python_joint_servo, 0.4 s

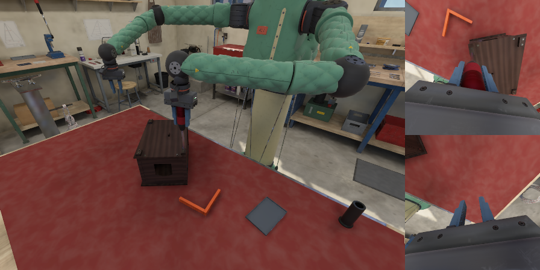R joints 93 65 -111 87 -88 72 -24, 800 -586 1042, 0 0 -100, 70 -71 0, 30. L joints 74 24 -79 87 73 -93 81, 852 2 1080, 3 1 -100, 34 -94 0, 37. Torso joints 861. Base. Camera 1266 454 1434, -63 -53 -56, -65 76 1
right.servo_j([1.625, 1.134, -1.934, 1.511, -1.533, 1.253, -0.415])
right.gripper.move(0.030)
left.servo_j([1.294, 0.412, -1.385, 1.515, 1.274, -1.617, 1.420])
left.gripper.move(0.037)
torso.move(0.861)
base.move(0.000, 0.000, 0.000)

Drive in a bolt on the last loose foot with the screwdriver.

right.servo_j([1.625, 1.132, -1.934, 1.508, -1.531, 1.253, -0.417])
left.servo_j([1.290, 0.412, -1.386, 1.513, 1.269, -1.609, 1.418])
left.gripper.move(0.000)
